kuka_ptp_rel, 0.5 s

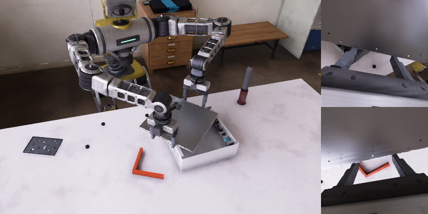R joints 94 10 -102 52 -76 83 -78, 564 -64 893, -4 6 -100, 87 50 -1, 84. L joints 99 49 -104 110 -87 78 0, 423 182 893, 3 -6 -100, -87 -50 1, 84. Torso joints 363. Base. Camera 1215 -439 1710, -66 37 -65, 48 87 0

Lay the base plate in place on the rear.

R: PTP_REL {A1 0.16, A2 -0.23, A3 -0.21, A4 0.31, A5 -0.22, A6 -0.03, A7 1.17}
R: GRIP(84.0)
L: PTP_REL {A1 -0.10, A2 0.50, A3 0.08, A4 -0.42, A5 -0.09, A6 -0.13, A7 -1.58}
SET_base({forward 0.6, left 0.0, turn_left -0.03})
